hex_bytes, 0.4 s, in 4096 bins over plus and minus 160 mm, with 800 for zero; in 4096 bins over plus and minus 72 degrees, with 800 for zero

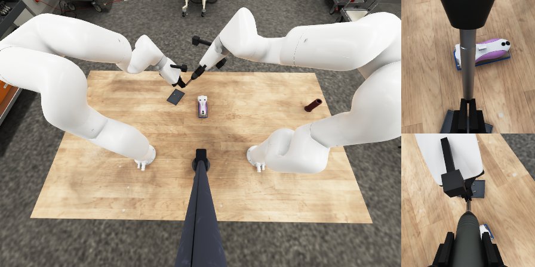R 3 494 530, -54 83 11, 42 15 90, 32. L -113 625 556, 54 84 -10, -20 1 -98, 2. Camera 782, 0 93 36, 100 0 0

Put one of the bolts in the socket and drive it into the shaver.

7FE7F88018047FF948C69800800800800800800FEE
